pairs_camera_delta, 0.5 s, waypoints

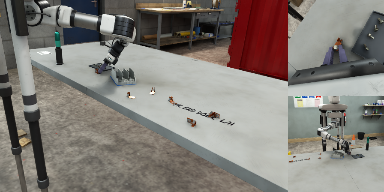R -254 -150 1468, -62 73 30, 1 -37 93, 18. Base. Camera 1210, 4 -92 -38

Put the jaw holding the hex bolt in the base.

position x=+3 y=-17 z=-4 rotation rx=+1.2 ry=-4.2 rz=-7.2 grip=-4 | base forward=+0 left=+0 turn_left=+0.0
